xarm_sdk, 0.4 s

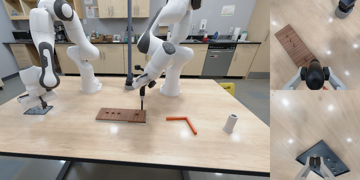R 397 -541 37, -2 1 -100, 78 -63 -2, 2. L 361 126 203, -35 -41 -84, -77 64 0, 33. Camera 1050 144 532, -88 -8 -46, -9 100 -1
right.set_servo_cartesian([397.4, -541.0, 37.5, -178.9, 0.5, 51.2])
right.set_gripper_position(18)
left.set_servo_cartesian([361.4, 126.3, 202.5, 179.8, -32.5, -129.7])
left.set_gripper_position(350)

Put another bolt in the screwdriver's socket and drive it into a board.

right.set_servo_cartesian([425.2, -457.0, 44.6, -172.5, 1.6, 61.5])
right.set_gripper_position(4)
left.set_servo_cartesian([361.5, 126.4, 203.2, 179.9, -32.5, -129.8])
left.set_gripper_position(15)
